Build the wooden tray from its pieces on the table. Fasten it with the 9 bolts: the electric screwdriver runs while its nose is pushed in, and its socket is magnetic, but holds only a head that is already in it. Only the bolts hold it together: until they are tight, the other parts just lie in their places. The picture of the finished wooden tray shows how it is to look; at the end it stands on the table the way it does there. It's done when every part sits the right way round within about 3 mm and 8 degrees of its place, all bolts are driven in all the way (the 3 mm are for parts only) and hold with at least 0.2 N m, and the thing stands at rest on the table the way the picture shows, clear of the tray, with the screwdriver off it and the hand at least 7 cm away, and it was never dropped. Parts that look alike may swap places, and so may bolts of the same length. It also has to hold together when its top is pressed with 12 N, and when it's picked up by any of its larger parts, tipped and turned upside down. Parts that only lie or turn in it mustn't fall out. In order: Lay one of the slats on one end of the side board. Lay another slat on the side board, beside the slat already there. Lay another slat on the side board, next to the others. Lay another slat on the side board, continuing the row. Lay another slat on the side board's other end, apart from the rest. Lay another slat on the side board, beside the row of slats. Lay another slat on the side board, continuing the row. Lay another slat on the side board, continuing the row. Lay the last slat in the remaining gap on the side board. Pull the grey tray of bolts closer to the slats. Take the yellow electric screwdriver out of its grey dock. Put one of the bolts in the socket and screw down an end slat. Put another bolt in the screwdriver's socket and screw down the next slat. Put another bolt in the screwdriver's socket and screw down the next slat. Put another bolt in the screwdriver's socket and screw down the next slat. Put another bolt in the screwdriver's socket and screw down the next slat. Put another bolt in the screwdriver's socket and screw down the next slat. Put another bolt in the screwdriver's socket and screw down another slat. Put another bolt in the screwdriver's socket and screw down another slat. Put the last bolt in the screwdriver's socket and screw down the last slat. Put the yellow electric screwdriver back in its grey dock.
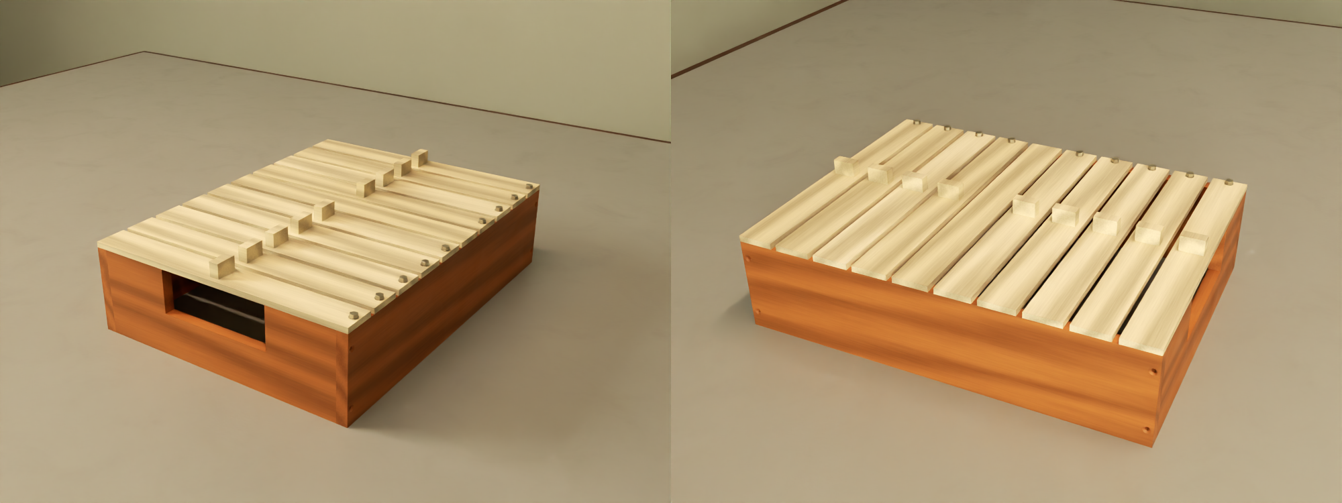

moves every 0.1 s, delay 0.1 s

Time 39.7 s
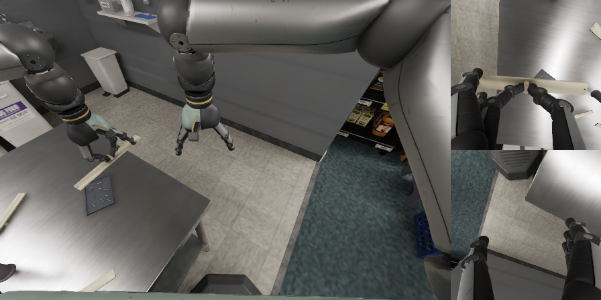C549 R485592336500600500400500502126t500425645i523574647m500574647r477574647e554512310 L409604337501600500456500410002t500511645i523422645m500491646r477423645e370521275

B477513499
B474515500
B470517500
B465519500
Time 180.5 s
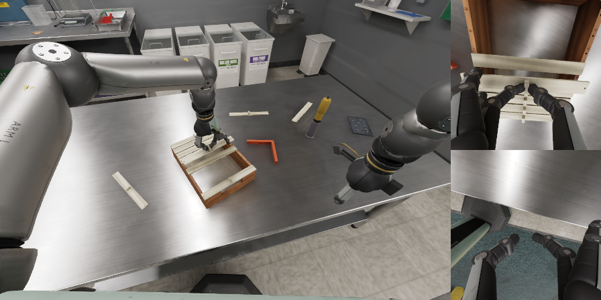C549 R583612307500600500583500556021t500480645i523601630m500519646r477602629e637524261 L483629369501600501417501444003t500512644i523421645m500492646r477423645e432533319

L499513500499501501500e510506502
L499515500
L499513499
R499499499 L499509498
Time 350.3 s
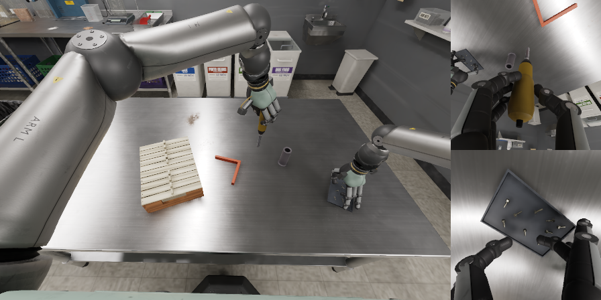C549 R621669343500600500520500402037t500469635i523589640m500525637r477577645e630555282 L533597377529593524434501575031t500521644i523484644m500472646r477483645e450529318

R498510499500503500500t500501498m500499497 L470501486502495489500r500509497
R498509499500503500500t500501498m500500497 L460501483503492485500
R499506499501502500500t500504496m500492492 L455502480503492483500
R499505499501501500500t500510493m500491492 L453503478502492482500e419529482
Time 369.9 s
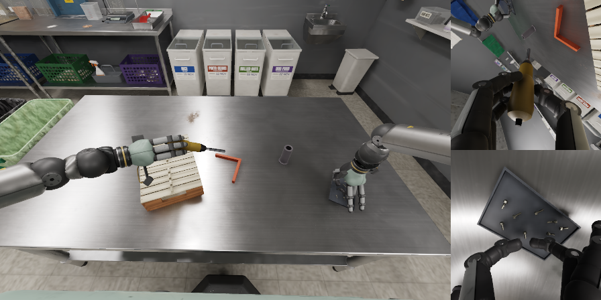C549 R621669344500600500520500402011t500485629i523603629m500513631r477601630e630553284 L463604347583525549450571549031t500521644i523485644m500472646r477483645e357560254

R501509497
R500502500
hold
R500500499 Lr500508498
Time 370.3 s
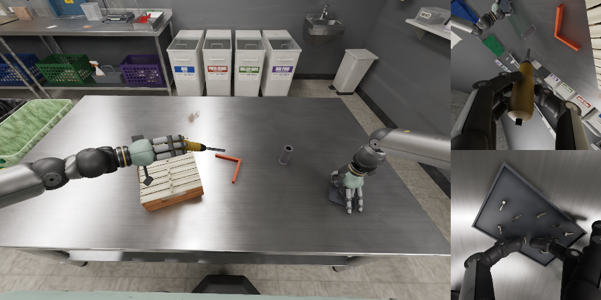C549 R621671344500600500521500402011t500485629i523603629m500513631r477601630e630554284 L463604347583525549450571549031t500521644i523486644m500472646r477483645e357559254

Rt500502500m500498500
Rt500505500m500495500
Lr500509497
Rt500505500m500495500
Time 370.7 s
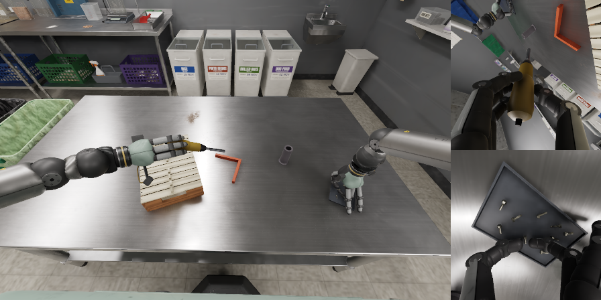C549 R621671344500600500521500402004t500488629i523603629m500510631r477601630e630554284 L463604347583525549450571549031t500521644i523486644m500472646r477483645e357559254

Rt500504500m500495500
R500500499t500504500m500495500
Rt500504500m500497500
Rt500501499i500499501m500498498r500501499
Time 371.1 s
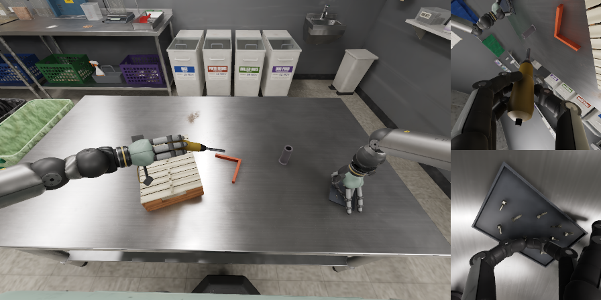C549 R622671344500600500521501402000t500492629i523603629m500506631r477601630e630555284 L463604347583525549450571549031t500521644i523486644m500472646r477483645e357560254

R500500498t500502498i500497503m500495497r500499501
Ri500495504m500494496r500497503
Rt500504497i500494505m500493496r500495504
Ri500494505m500492496r500494505 Li500506498
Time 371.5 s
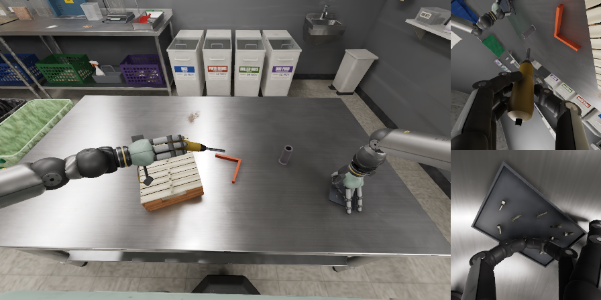C549 R621671344500600500521500402000t500491629i523598633m500506630r477598633e630554284 L463604347583525549450571549031t500521644i523486644m500472646r477483645e357560254

Rt500505497i500494505r500494504
Ri500493505m500491495r500494505
Rr500494505
Rt500504497i500493504m500493496r500493505
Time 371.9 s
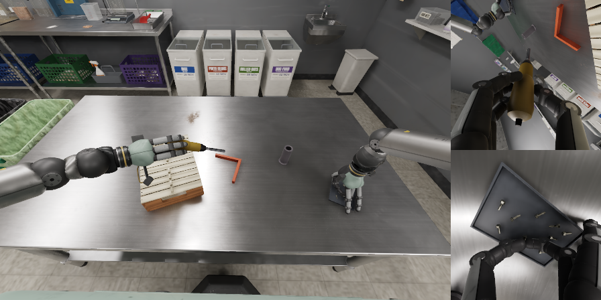C549 R622671344500600500521500402000t500491629i523594636m500505630r477595636e630554284 L463604347583525549450571549031t500521644i523485644m500472646r477483645e357560254

Rt500504498i500493504r500496503
Ri500493504
Ri500493504r500499501
Rt500505497r500498501
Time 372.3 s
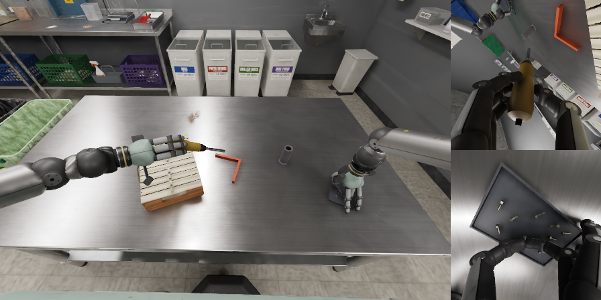C549 R622671343500600499521499402000t500492629i523592637m500505630r477593637e630554284 L463604347583525549450571549031t500521644i523485644m500472646r477483645e357560254

Rm500492495r500497502
Ri500493504m500491495r500496502
Rt500503498m500494497
Ri500495503m500495497r500499500
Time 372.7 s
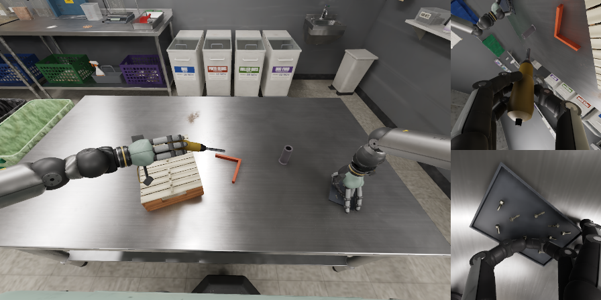C549 R622671343500600499521499402000t500492629i523590638m500505630r477592638e629554285 L463604347583525549450571549031t500521644i523485644m500472646r477483645e357560255

Ri500497502r500502499
Rr500503498
Ri500498502
hold
Ri500497502r500501499
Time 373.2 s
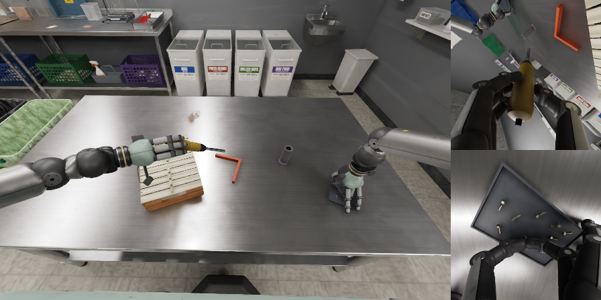C549 R622671344500600499521499402000t500492628i523593637m500505630r477595636e629554284 L463604347583525549450571549031t500521644i523485644m500472646r477483645e357560254

hold
hold
Ri500497502
hold
hold
Rt500502499
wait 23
Lm500529488
L499498499
R500499500 L498497498
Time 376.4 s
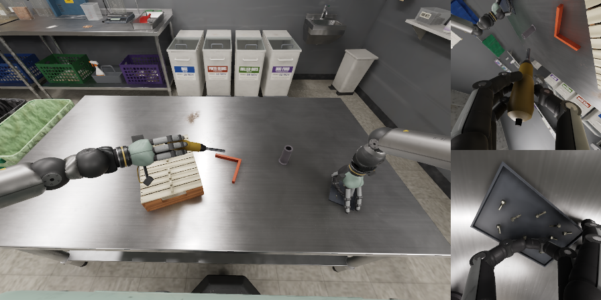C549 R622671344500600499521499402000t500492628i523593637m500505630r477594636e629554284 L463604347583525549450571549031t500521644i523485644m500472646r477483645e357559254

R500497500 L496496497
R500495499 L492494496
R499493499 L491494496r500509496
R499491499 L493495496
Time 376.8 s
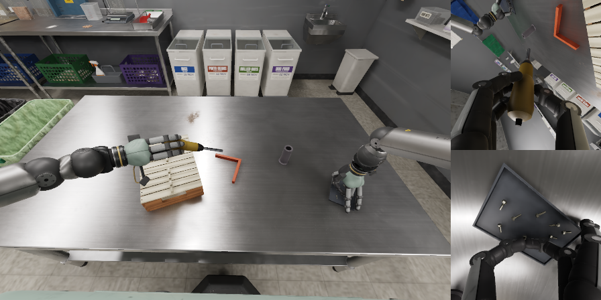C549 R621669344500600500521500402000t500492628i523590638m500505630r477593637e630554283 L460602346583525549450571549031t500521644i523486644m500472646r477483645e356558251

R494489500500505501500 L499499498
R486486501499511502500 L506502501r500509497
R474485502498519503500 L509504502
R463485504497527504500 L506503501
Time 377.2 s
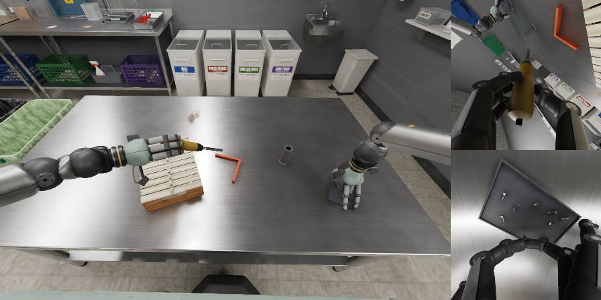C549 R615664344497600499505499400000t500492628i523590639m500505630r477593637e630552283 L461603346583525549450571549031t500521644i523486644m500472646r477483645e357559253

R456485505496533505500 L503501500
R453484506496536506500
R454484506495536505500
R454484506494536505500e488500515
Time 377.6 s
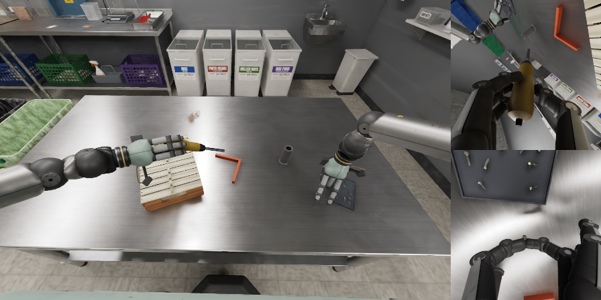C549 R596657347489599497456492411000t500492628i523590639m500505630r477593637e627553287 L462604346583525549450571549031t500521644i523486644m500472646r477483645e357559254

R454485505493535505500
R454485505492535505500
R453486505491535505500
R453485507490535504500
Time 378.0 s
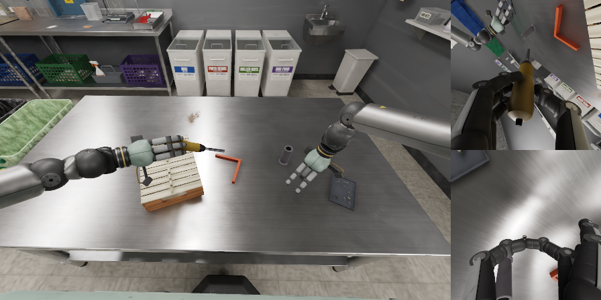C549 R575651350479598494418479447000t500492628i523590639m500505630r477593637e622555293 L462604346583525549450571549031t500521644i523486644m500472646r477483645e357559254

R454486506490534504500
R452485506489534504500
R452486505488533503500e479504518
R452485506488533503500
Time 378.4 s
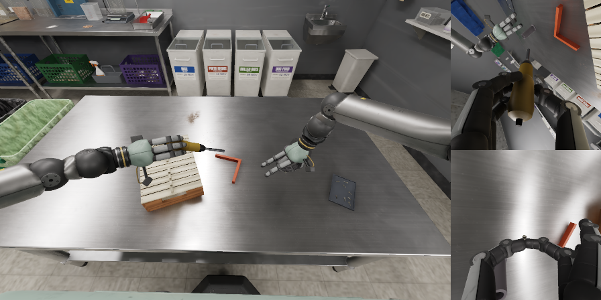C549 R554645353471595491405470497000t500492628i523590639m500505630r477593637e614556300 L462603346583525549450571549031t500521644i523486644m500472646r477483645e357559253

R452485505487533503500
R453484504486533503500e477498516
R453484504485534502500
R455483506484533502500
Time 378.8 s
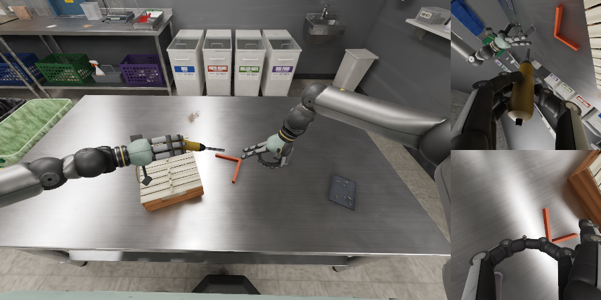C549 R533639355462592488417472548000t500492628i523590639m500505630r477593637e605558306 L462604346583525549450571549031t500521644i523486644m500472646r477483645e357559254

R455486506483533502500e474504515
R453484506483533502500e473498515
R455486505483531502500
R461487504485527502500
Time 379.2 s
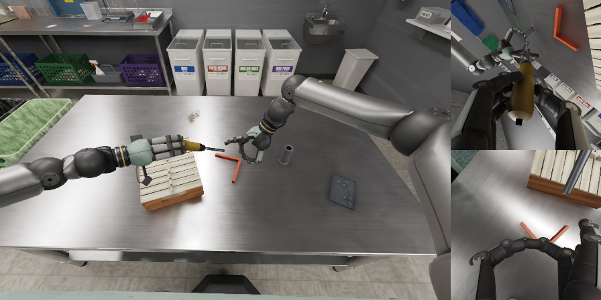C549 R513632358453587485450488586000t500492628i523590639m500505630r477593637e594558312 L462604346583525549450571549031t500521644i523486644m500472646r477483645e357559253

R471493502488520501500
R482493501493512501500
R492497499496506501500
R498498499
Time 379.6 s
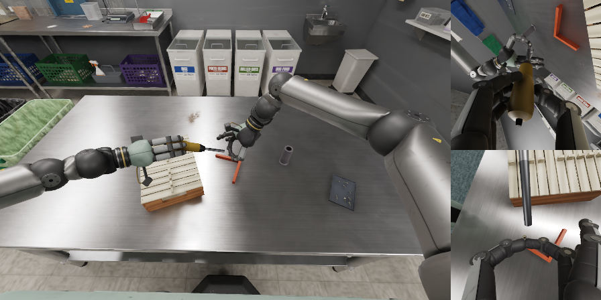C549 R504630359449585484470500595000t500492628i523590639m500505630r477593637e589561314 L463604346583525549450571549031t500521644i523486644m500472646r477483645e358559253

R500499499500501500500
R501499499
hold
hold
hold
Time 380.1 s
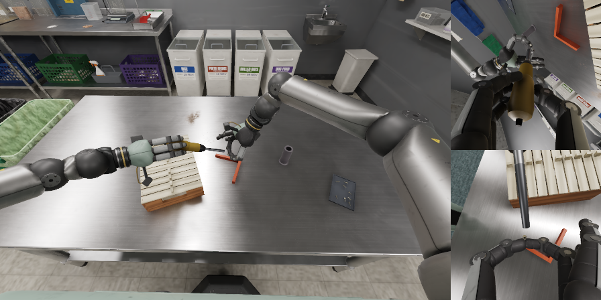C549 R504630359449585485471500596000t500492628i523590639m500505630r477593637e589561314 L462604346583525549450571549031t500521644i523486644m500472646r477483645e357559253

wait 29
Rm500495496
hold
hold
hold
hold
hold
hold
hold
hold
hold
hold
hold
hold
Lr500508497
hold
hold
hold
hold
hold
hold
hold
hold
L501499498
L502501498
L504504497
L506506497
L507507497
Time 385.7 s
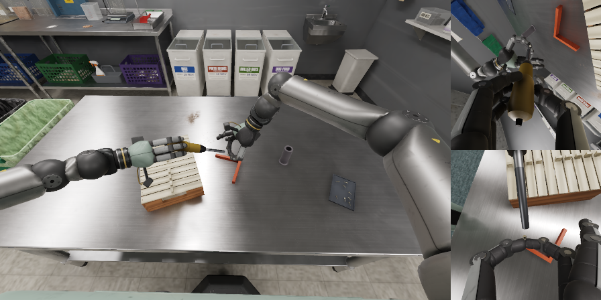C549 R504630359449585485471500596000t500492628i523590639m500505630r477593637e589561314 L463606346583525549450571549031t500521644i523486644m500472646r477483645e358560254

L506506499
R501498498 L505504500
L505502500
L505501499
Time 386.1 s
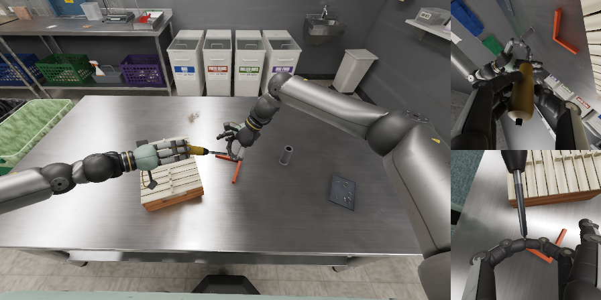C549 R504630359449585485471500596000t500492628i523590639m500505630r477593637e589561314 L465609346583525549450571549031t500521644i523486644m500472646r477483645e358562256

L506501499
Rt500502500 L506502500
L506502500
L507502500
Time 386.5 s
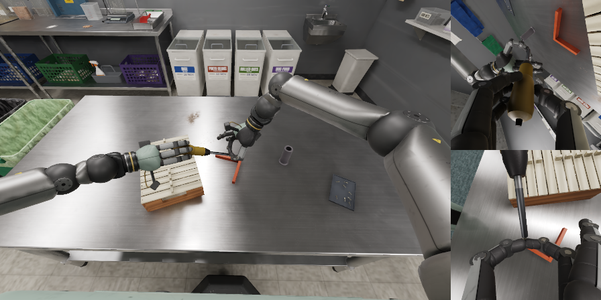C549 R505630359450585485471500596000t500492628i523590639m500505630r477593637e589561314 L467610346583525549450571549031t500521644i523486644m500472646r477483645e359563257

Rm500494496 L507502500
L506502500
R498498498 L505502500
Rt500502499
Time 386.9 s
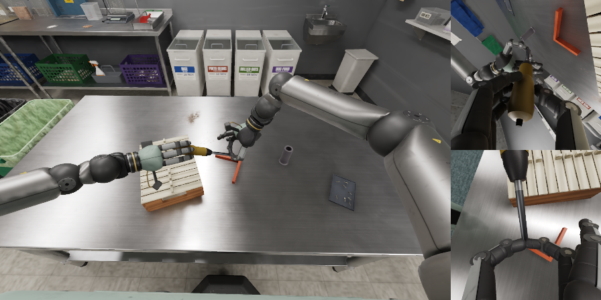C549 R505631359450585485471500596000t500492629i523590639m500505630r477593637e589561314 L468610347583525549450571549031t500521644i523486644m500472646r477483645e359564258

Rt500503498i500497502m500492495r500500499
Ri500496503
Rt500504498i500495503m500491494r500499500
Ri500495502r500501500 L503500499
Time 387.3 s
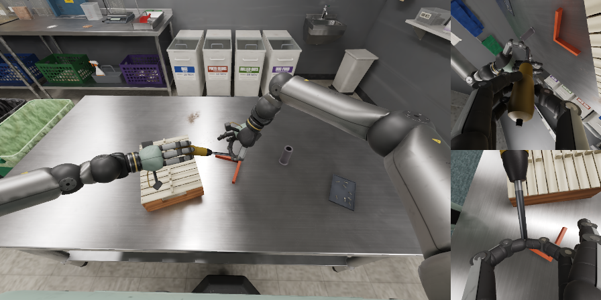C549 R505631359450585485471500596000t500492629i523587641m500505630r477590639e589561314 L468610347583525549450571549031t500521644i523486644m500472646r477483645e359564258

Rt500505497i500496502m500490493r500501499 L500498498
Ri500495502r500501499 L498496498
Ri500495502r500498501
Ri500496502r500495503
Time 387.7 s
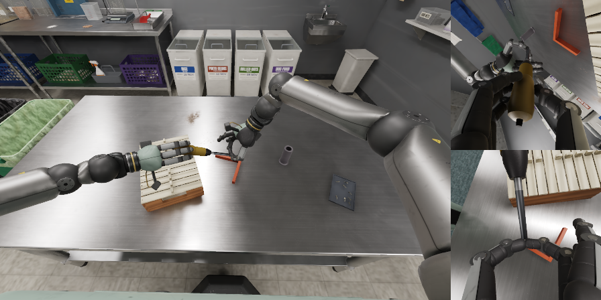C549 R504630359449585485471500596000t500492629i523581643m500505630r477590639e589561314 L467610346583525549450571549031t500521644i523486644m500472646r477483645e359563257

Rr500495503 L502499499
Ri500499501r500495503
hold
hold
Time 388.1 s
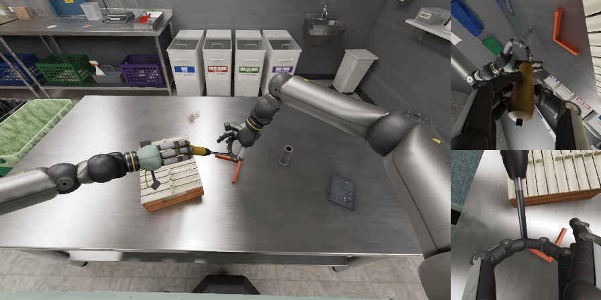C549 R504630359449585485471500596000t500492629i523579645m500505630r477584643e589561314 L467610346583525549450571549031t500521644i523486644m500472646r477483645e359563257

Ri500499500
Rr500499500
hold
Rr500499500
Rr500497501
Rr500496502
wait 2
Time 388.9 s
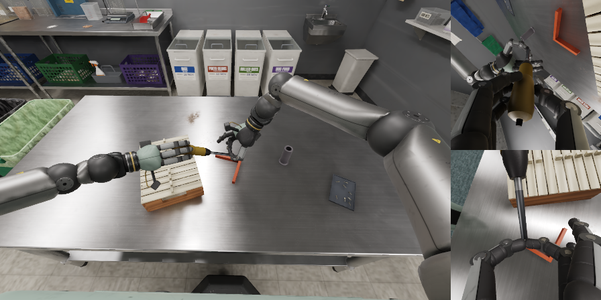C549 R504630359449585485471500596000t500492629i523577645m500505630r477579645e589561314 L467610346583525549450571549031t500521644i523486644m500472646r477483645e359563257

Rm500490494
Rr500499500
hold
hold
hold
hold
hold
Li500505498
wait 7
Rt500504497m500492494
Rt500502499m500497498 L501499499
Rt500499500m500501500
L501498499
Rm500501500 L501498498
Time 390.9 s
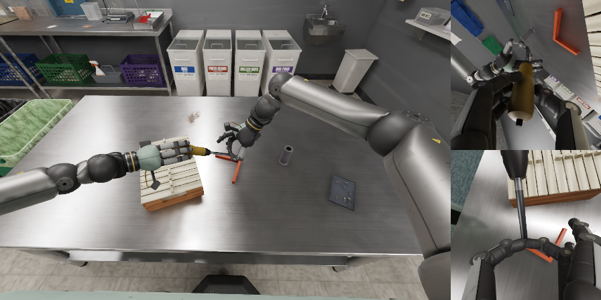C549 R504630359449585485471500596000t500491629i523577645m500505631r477577645e589561314 L467610346583525549450571549031t500521644i523485644m500472646r477483645e359563257

Rt500498500m500502500 L499497498
R502500499t500497500i500502499m500503500r500502499 L497496497
R505501500t500493500i500507497m500507500r500507497 L495493496
R508503501t500495500i500513493r500514493 L493491496
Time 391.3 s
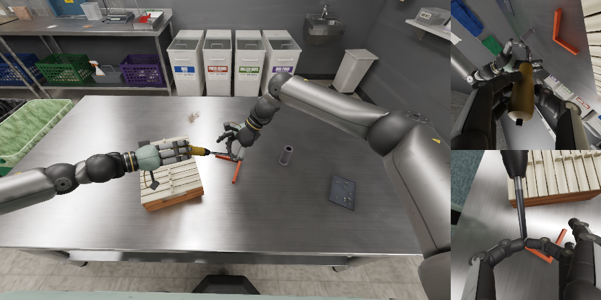C549 R504630359449585485471500596001t500489629i523578644m500508631r477578645e589561314 L465609346583525549450571549031t500521644i523485644m500472646r477483645e358562255

R510503500501498500500i500514492r500514492 L492493498500499500500t500473487
R513502498503494500500i500513491r500513491 L492496500500497502500
R522503498508488499500i500511492m500501500r500511492 L489497502500495505500
R532505497512481499500i500508494r500509493e516490495 L483497504499493507500
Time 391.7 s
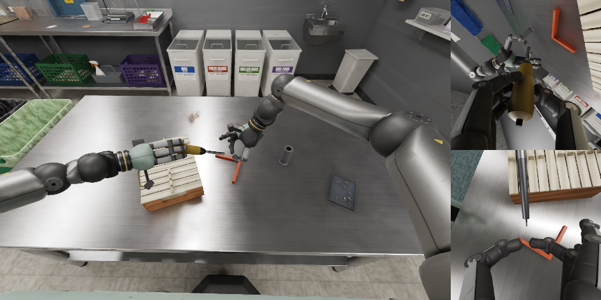C549 R509632360450585484465497594010t500485629i523594636m500513631r477594636e592560313 L462607346581527551447570547031t500521644i523485644m500472646r477483645e357559252

R542508496515475499500r500506495 L477497506499490510500
R548508495517471499500i500504497 L472497508498488512500
R550508495517468498500r500503497 L470495510498487513500
R549510496516468498500 L470497511498487512500
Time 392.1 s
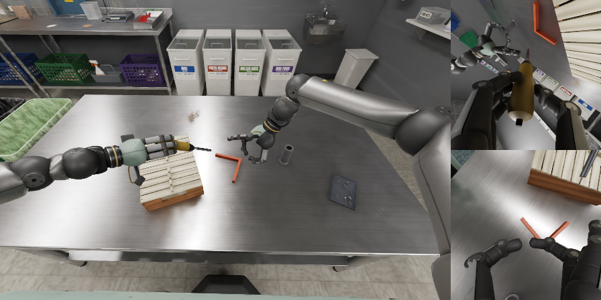C549 R527634359457590487433478570011t500485629i523601630m500513631r477600632e602554308 L450606350567541562430562536031t500521644i523485644m500472646r477483645e356555247

R549511498516468498500e516488490 L470497511498488512500
R550512498515467498500 L470497511498488513500e500494502
R550512496514466497500e514489490 L471496510498488513500
R551512494514466496500 L471498509498487513500e501503508
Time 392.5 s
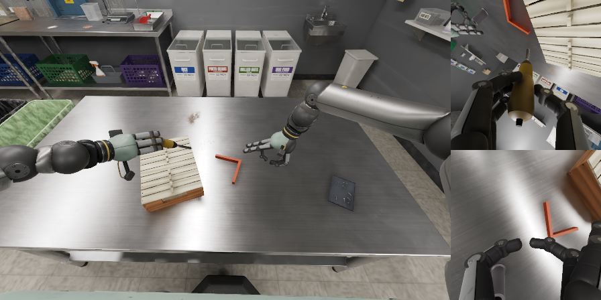C549 R548641358466593489408469524011t500485629i523602629m500513631r477600632e610551303 L436607355546554571414548520031t500521644i523485644m500472646r477483645e355554246

R548508496513467497500 L471495510498487513500
R549511495512466497500 L470495510498487513500
R550513495510466496500 L469498509497488513500
R549509497510466496500 L470496510497488513500
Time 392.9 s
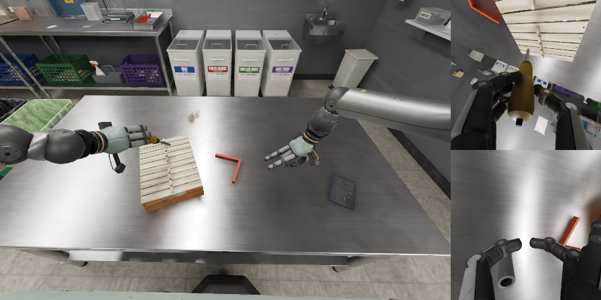C549 R570646356475597492408474471011t500485629i523602629m500513631r477600632e617547298 L423606360521563575405530501031t500521644i523485644m500472646r477483645e356553251

R550509496510466495500 L470497510497488513500
R551510495509465495500 L471498509498488512500
R549510494508465495500 L477500507498490510500
R549509495507465495500e508503492 L483503505498492508500
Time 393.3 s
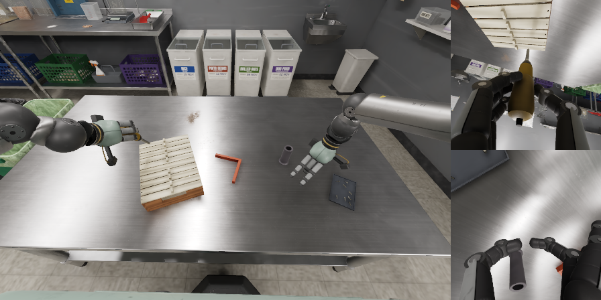C549 R591650355485599495434486426011t500485629i523602629m500513631r477600632e622545293 L409605364496567574402513483031t500521644i523485644m500472646r477483645e358554259

R549510496506465495500e508510493 L489505503499495505500
R549511497505465494500e506511494 L495505500499498503500e503504508
R546512498504467494500e504510495 L499503499500499501500
R541511498503471495500 Le501506505
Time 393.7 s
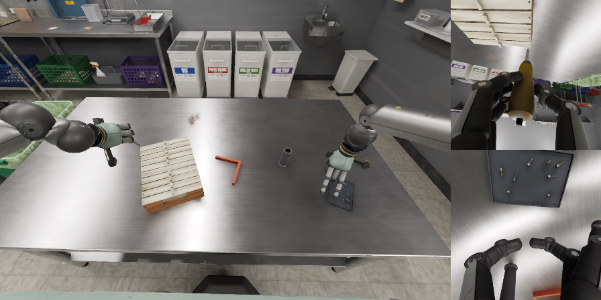C549 R613657354494600498479497402011t500485629i523602629m500513631r477600632e625550290 L405610366487568572403506477031t500521644i523485644m500472646r477483645e359557262

R531511499503478496500
R520515499502486497500e499511502
R510516498501492498500 Lr500508498
R502512499
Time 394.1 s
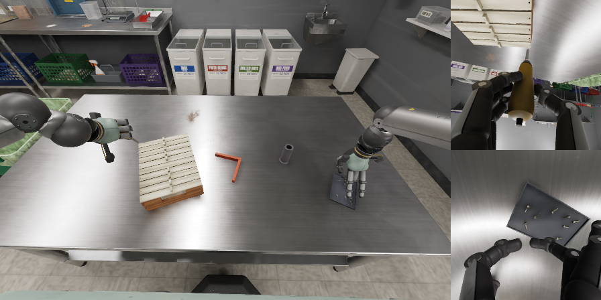C549 R625660354499600500508500400011t500485629i523602629m500513631r477600632e626551289 L405606366487568572403506477031t500521644i523485644m500472646r477483645e359552263

R499506499
Lr500508497
R500499499
hold
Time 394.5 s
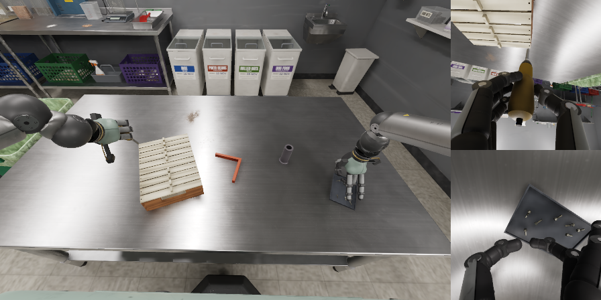C549 R625663354500600500510500400011t500485629i523602629m500513631r477600632e625552289 L405607366487568572403506477031t500521644i523485644m500472646r477483645e359552262

hold
hold
hold
hold
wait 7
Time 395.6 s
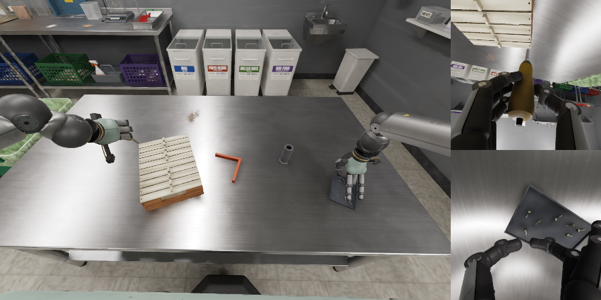C549 R625663354500600500509500400011t500485629i523602629m500513631r477600632e625552289 L405607366487568572403506477031t500521644i523485644m500472646r477483645e359552262

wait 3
L500500497i500505499
L500503495
L499505495
L499504497
L500504499
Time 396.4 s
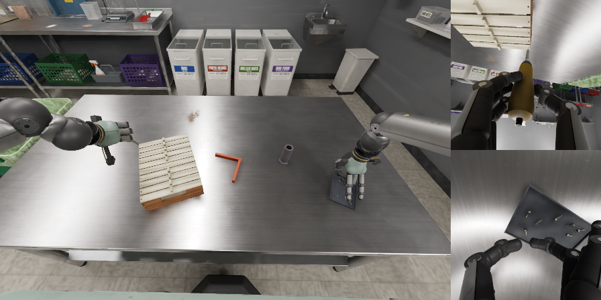C549 R625663354500600500509500400011t500485629i523602629m500513631r477600632e625552289 L404609365487568572403506477031t500521644i523486644m500472646r477483645e359553261

L500503500
L500502501
L500502501
L500502500
